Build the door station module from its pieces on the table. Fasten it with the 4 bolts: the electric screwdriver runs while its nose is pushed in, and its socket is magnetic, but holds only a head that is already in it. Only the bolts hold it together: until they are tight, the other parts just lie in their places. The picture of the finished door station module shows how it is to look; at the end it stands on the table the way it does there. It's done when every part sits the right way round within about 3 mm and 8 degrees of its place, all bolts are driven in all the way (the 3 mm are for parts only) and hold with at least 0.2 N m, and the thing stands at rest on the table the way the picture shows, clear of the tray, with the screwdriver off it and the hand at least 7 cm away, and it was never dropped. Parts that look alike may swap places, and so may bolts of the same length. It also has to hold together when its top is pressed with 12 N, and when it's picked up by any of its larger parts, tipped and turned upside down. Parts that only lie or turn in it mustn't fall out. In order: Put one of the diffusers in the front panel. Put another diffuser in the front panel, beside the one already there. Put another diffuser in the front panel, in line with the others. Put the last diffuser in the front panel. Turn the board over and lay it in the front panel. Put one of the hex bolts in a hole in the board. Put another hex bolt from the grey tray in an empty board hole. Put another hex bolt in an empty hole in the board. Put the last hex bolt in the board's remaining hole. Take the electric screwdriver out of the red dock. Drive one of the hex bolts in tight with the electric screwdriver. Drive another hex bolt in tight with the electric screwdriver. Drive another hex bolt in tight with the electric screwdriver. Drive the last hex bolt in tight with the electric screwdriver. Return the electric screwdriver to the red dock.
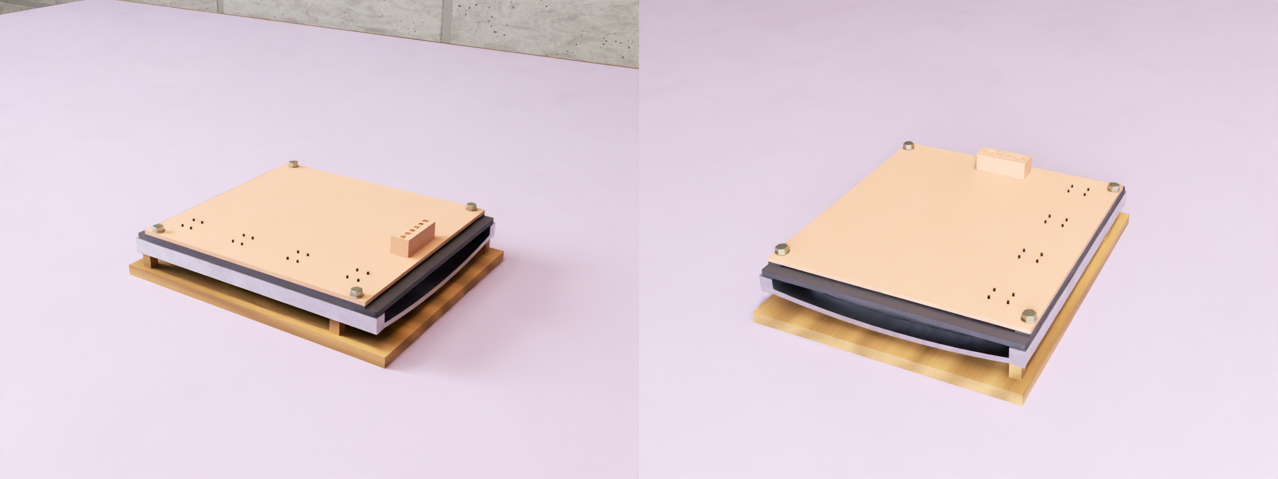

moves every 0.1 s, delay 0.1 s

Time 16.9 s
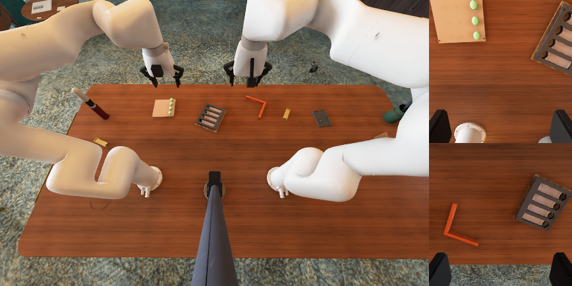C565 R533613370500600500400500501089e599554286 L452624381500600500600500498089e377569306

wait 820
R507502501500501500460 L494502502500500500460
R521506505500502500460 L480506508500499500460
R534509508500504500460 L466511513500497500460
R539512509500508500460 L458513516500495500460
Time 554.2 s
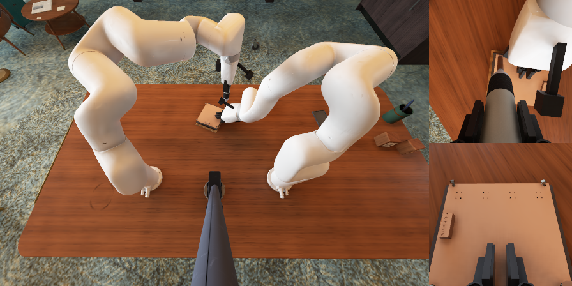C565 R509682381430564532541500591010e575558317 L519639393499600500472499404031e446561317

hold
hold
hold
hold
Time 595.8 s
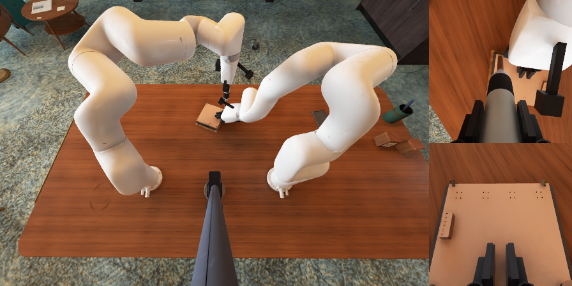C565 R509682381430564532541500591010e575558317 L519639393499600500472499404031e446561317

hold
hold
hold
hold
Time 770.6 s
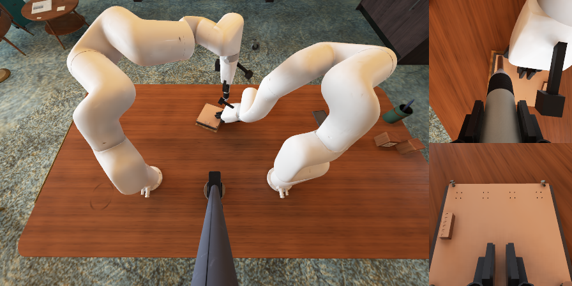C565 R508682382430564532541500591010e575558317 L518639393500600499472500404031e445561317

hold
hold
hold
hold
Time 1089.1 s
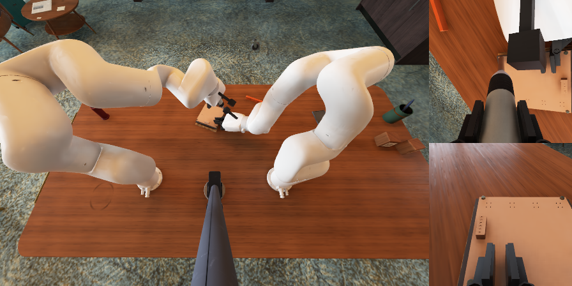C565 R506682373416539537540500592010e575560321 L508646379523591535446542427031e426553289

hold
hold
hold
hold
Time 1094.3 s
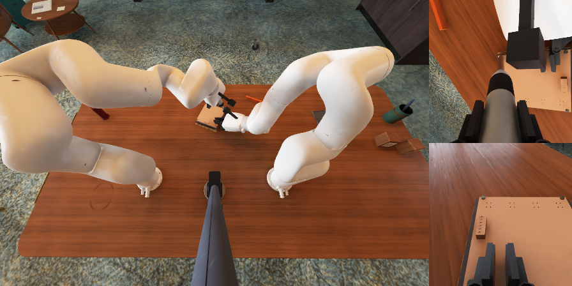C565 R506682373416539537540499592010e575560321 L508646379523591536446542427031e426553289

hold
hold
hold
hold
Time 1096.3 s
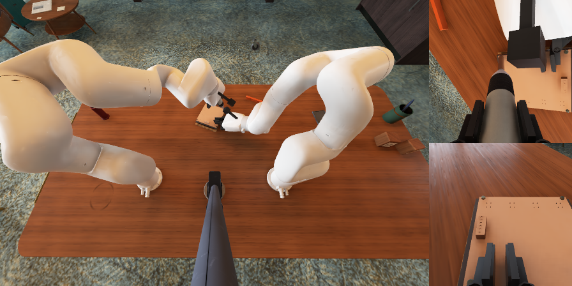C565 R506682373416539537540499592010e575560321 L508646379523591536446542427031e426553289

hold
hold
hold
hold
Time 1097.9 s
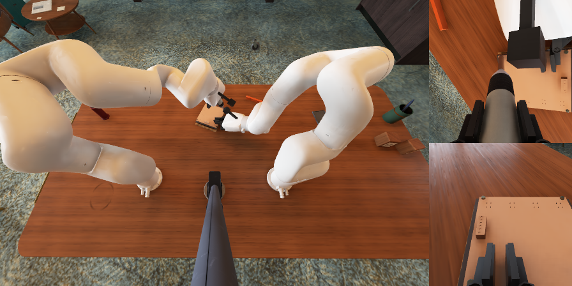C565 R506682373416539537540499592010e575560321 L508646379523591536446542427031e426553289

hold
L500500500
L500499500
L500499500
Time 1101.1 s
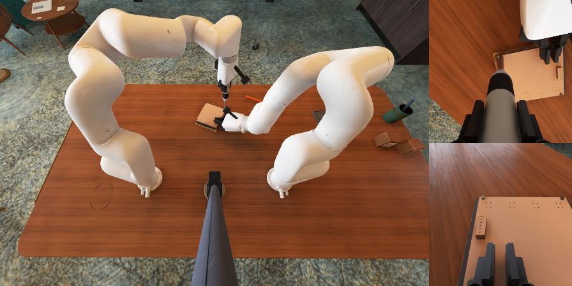C565 R506682373416539537540499592010e575560321 L518641395501600500441501419031e438562326

hold
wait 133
L500503499
L500504499
L500505499
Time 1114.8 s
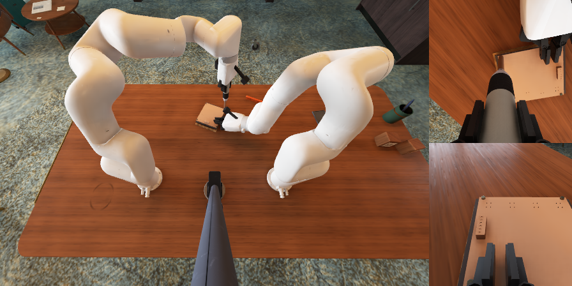C565 R506682373416539537540499592010e575560321 L518641395501600500441501419031e438562326

L500505499
hold
L500505499
hold
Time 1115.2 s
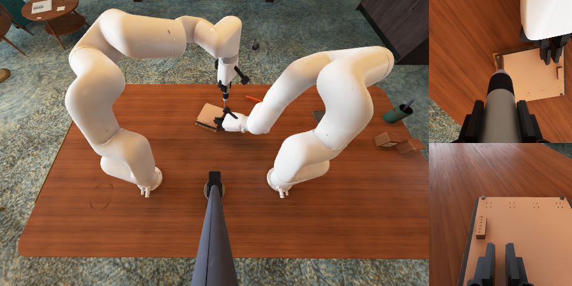C565 R506682373416539537540499592010e575560321 L518642395501600500441501419031e438562326

L500505499
hold
L499506499
hold
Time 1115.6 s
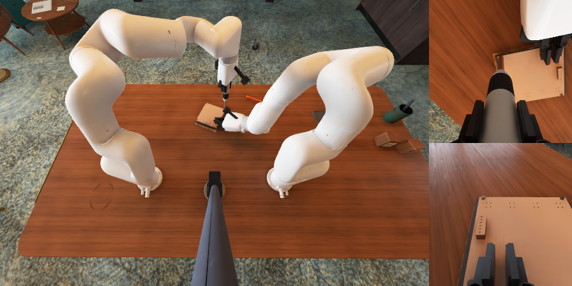C565 R506682373416539537540499592010e575560321 L518642395501600500441501419031e438562326

hold
hold
hold
L500506498
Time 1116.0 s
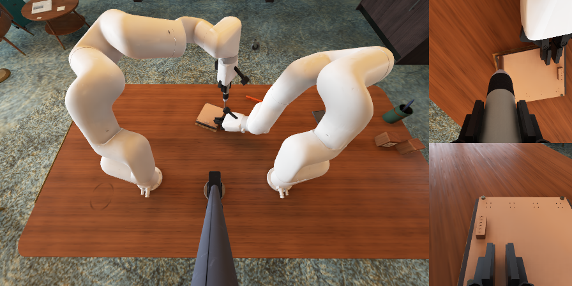C565 R506682373416539537540499592010e575560321 L518642395501600500441501419031e438562326

hold
hold
hold
L499506499
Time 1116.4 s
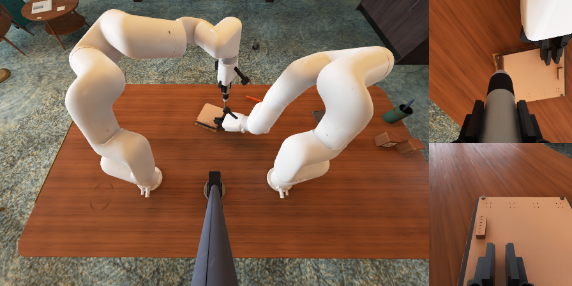C565 R506682373416539537540499592010e575560321 L518643395501600501441501419031e438562326

hold
hold
hold
hold
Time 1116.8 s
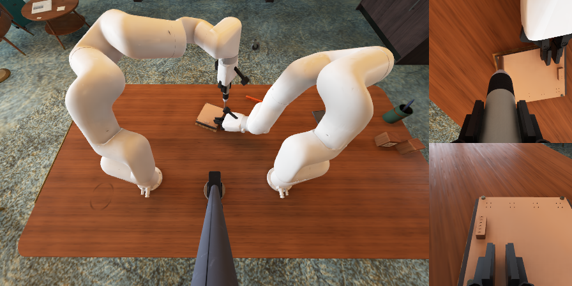C565 R506682373416539537540499592010e575560321 L518643395501600500441501419031e438562326

hold
L499506498
hold
hold
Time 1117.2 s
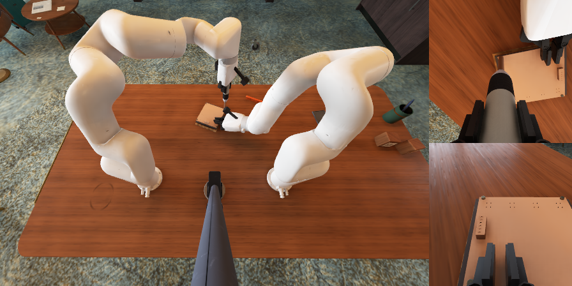C565 R506682373416539537540499592010e575560321 L518643395501600501441501419031e438562326

L500506499
hold
hold
hold
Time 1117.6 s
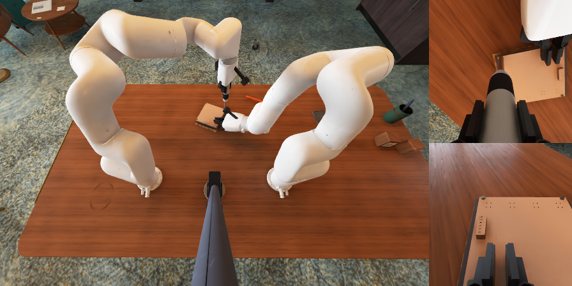C565 R506682373416539537540499592010e575560321 L518643395501600500441501419031e438563326

hold
L499506498
hold
hold
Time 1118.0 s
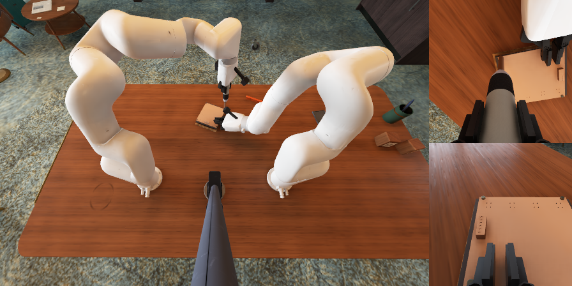C565 R506682373416539537540499592010e575560321 L518643395501600501442501419031e438562326

L499506499
hold
hold
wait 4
Le513497486
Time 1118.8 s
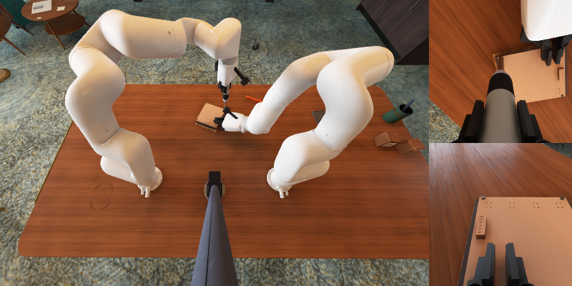C565 R506682373416539537540499592010e575560321 L518643395501600501441501419031e438562326

hold
hold
hold
hold
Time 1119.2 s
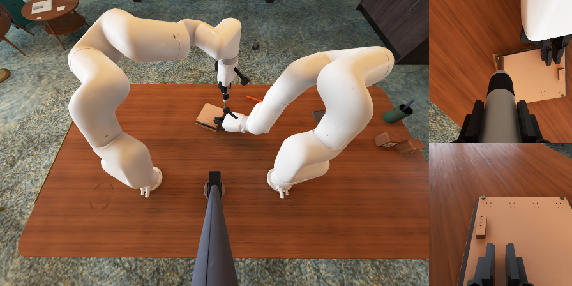C565 R506682373416539537540499592010e575560321 L518643395501600501441501419031e441562322

hold
hold
hold
hold
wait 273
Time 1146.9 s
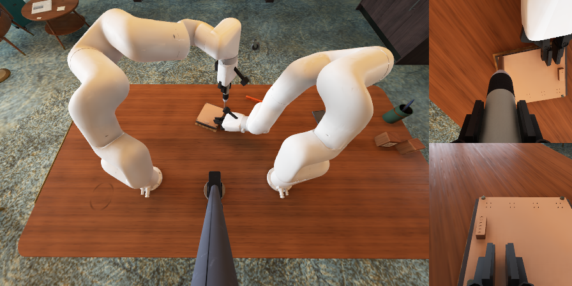C565 R506682373416539537540499592010e575560321 L518643395501600501441501419031e441562322

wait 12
L500503499
L500496500
L499489500
L497484500
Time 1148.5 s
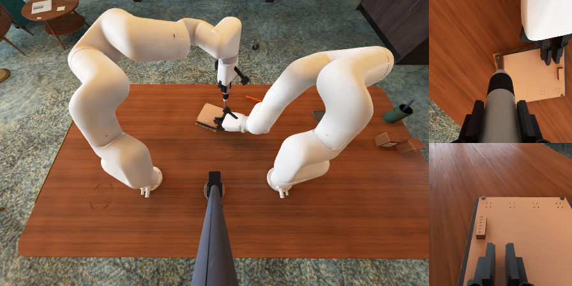C565 R506682373416539537540499592010e575560321 L518642395501600500441501419031e441562322

L488476501
L473476502
L458480504500501499500
L450483505500502499500
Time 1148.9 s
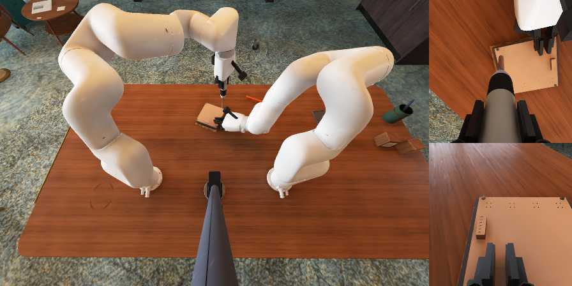C565 R506682373416539537540499592010e575560321 L512635395501600501441501419031e438559319

R502502498 L449487504500502500500
R503493498 L449489504500503501500
R507483498 L447489505500503501500
R512472499 L447490505500503500500
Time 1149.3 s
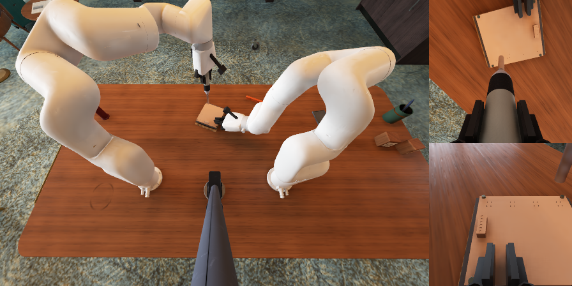C565 R507682372416540537540500591010e576559319 L490629397501600501438501422031e430555309

R522470498 L447491505500504500500
R530470499 L447492505500504500500
R537472500 L447491505500504500500
R540475499 L447491503500504500500
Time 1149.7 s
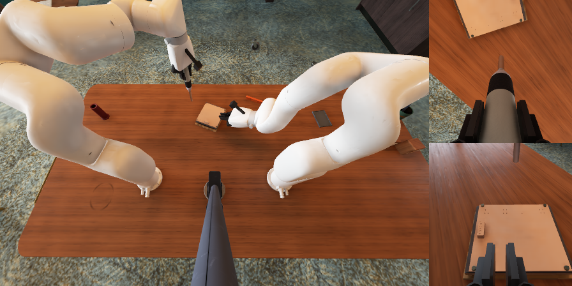C565 R516669372417541537541500591010e581554300 L467626400501600501434502425031e425553301

R543477500 L446491502499504500500
R544478501 L445492501500503500500
R544479502 L447492501500503501500
R543480502 L449491500500504501500
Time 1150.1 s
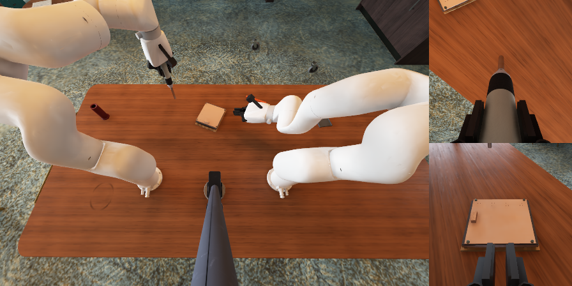C565 R534659372417541537541500591010e585554281 L444622401502600501429502429031e421553296

R540483501 L448492499500504500500
R534485502 L446491498500503500500
R524490502 L448492497499503500500
R512495501 L449491496500504500500
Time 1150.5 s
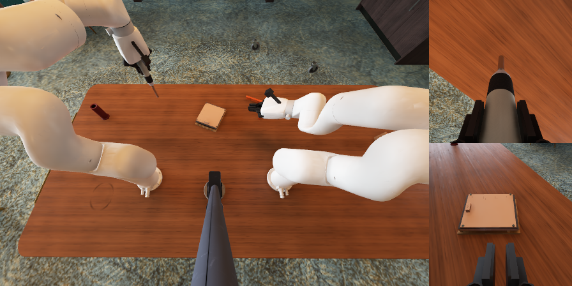C565 R551651372417541537541500591010e584555272 L421619401501600501426502433031e419553294

L446491496500504500500
L448491495500504500500
L447491494500504501500
L446490493500503501500
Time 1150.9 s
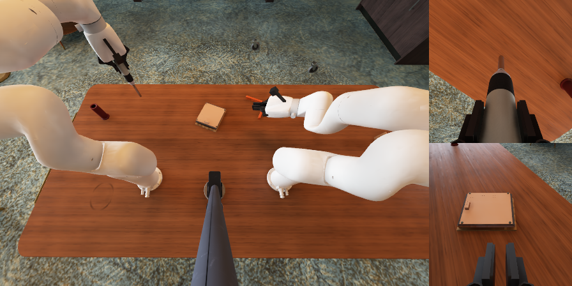C565 R554650372416540537541500591010e584555272 L399616399502600500421501438031e418553294

L449491492500503500500
L448492491500504500500
L446492490500504500500
L447494491500504500500
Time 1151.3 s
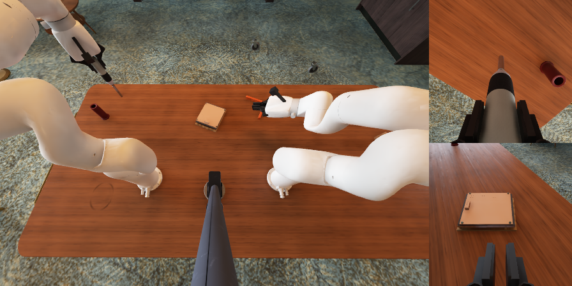C565 R554650372416540537540500591010e584555272 L376612396501600500418501442031e416553297

L447497492500503501500
L447499491500502501500
L450505491500502500500
L451514490500502500500
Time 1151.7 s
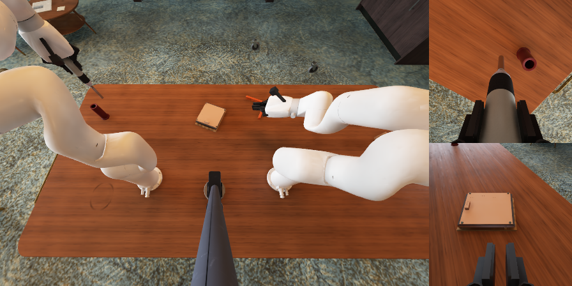C565 R554650372416541537540500591010e584555272 L353611392501600500416501447031e413554305

L461527492
L477539496
L491549499
L499551500
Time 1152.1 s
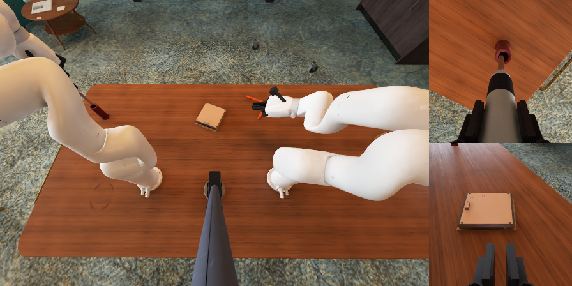C565 R554650372416540537540500591010e584555272 L336622389501600500415501448031e409556312

L500544500
L501535500
L502523501
L502516501
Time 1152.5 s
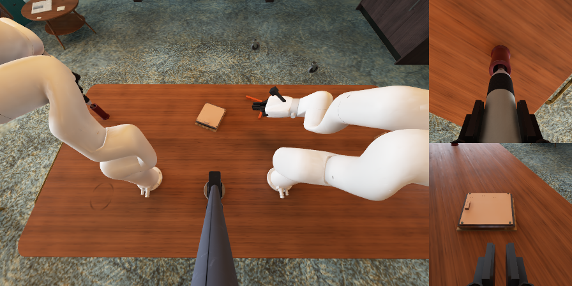C565 R554650372416540537540500591010e584555272 L335641389501600500415501448031e408557315

L502514500
L501511501
L500510500
hold
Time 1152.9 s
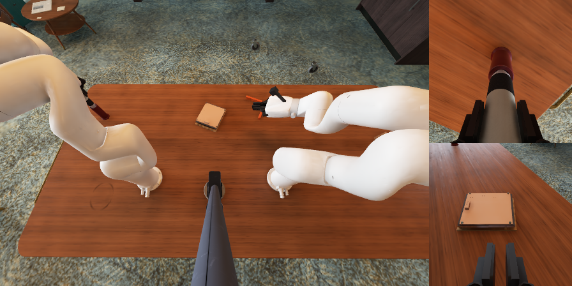C565 R554650372416540537540500591010e584555272 L336647389501600500415501448031e408558316

hold
hold
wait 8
L500502500499500499517
hold
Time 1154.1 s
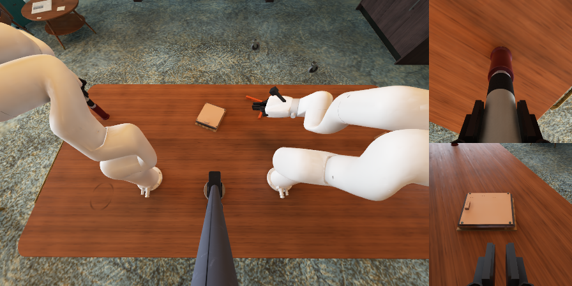C565 R554650372416540537540500591010e584555272 L336648389500600501415501448031e408557316

hold
hold
hold
L500495500
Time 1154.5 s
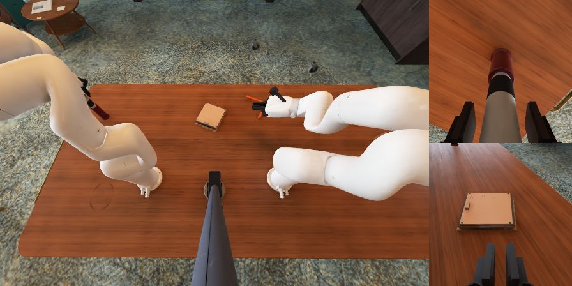C565 R554650372416540537540500591010e584555272 L336649389501600500415501448047e408558317

L500488500
L500475501
L500464500
L500459500
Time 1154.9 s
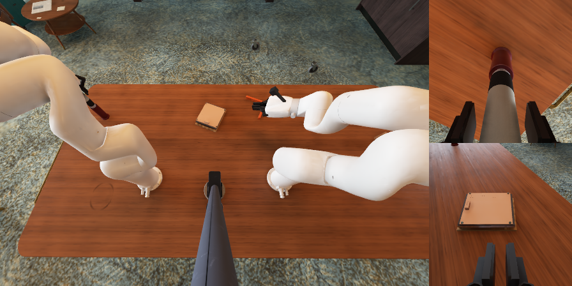C565 R554650372416540537540500591010e584555272 L336644389501600500415501448048e408557315

L500463500
L500474500500501500500
L500489500
hold
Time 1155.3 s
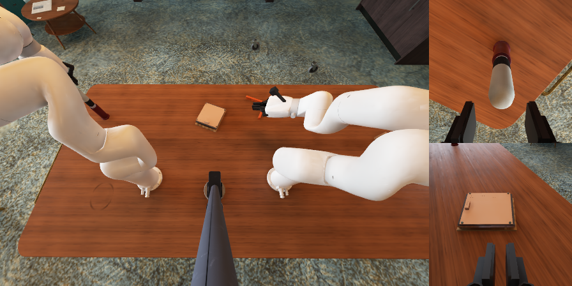C565 R554650372416540537540500591010e584555272 L336628389501600501414501448048e409556312

hold
hold
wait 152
R500500500500500500538
hold
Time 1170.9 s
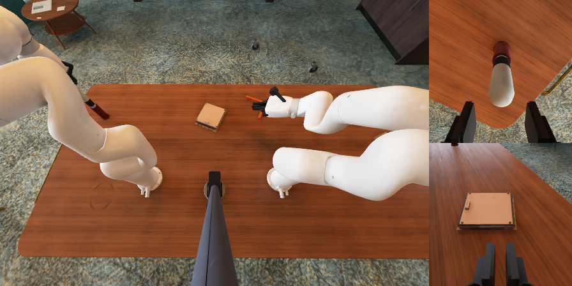C565 R554650372416540537540500591010e584555272 L336628389501600500414501449048e409556312

hold
hold
hold
hold
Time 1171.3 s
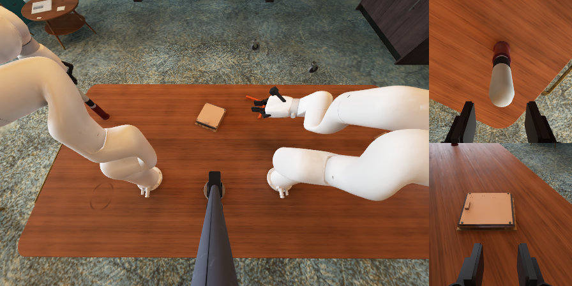C565 R554650372416540537540500591037e584555272 L336628389501600500414501449048e409556312

hold
hold
hold
hold
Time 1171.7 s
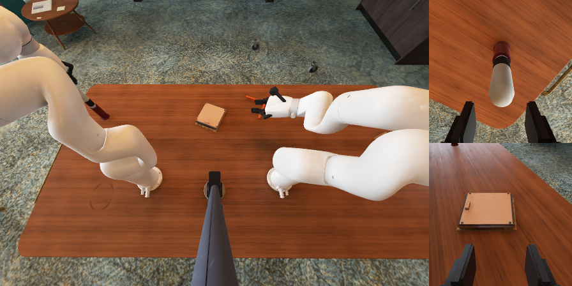C565 R554650372416540537540500591048e584555272 L336628389501600500414501449048e409556312

hold
hold
hold
hold
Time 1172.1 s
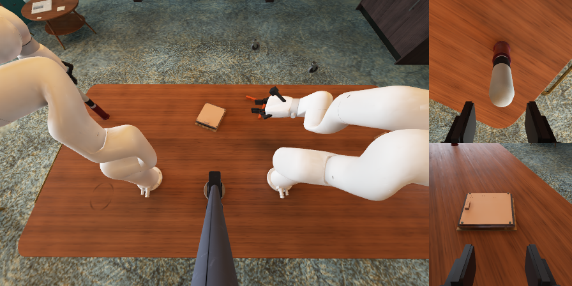C565 R554650372416540537540500591048e584555272 L336628389501600500414501449048e409556312

hold
hold
hold
hold
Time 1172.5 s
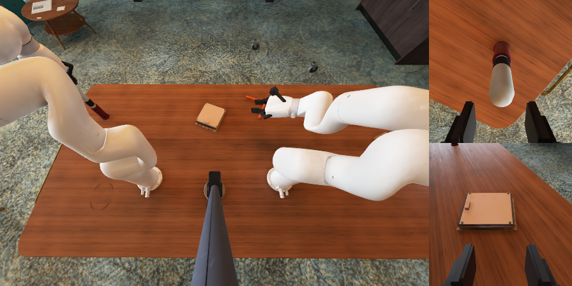C565 R554650372416540537540500591048e584555272 L336628389501600500414501449048e409556312

done
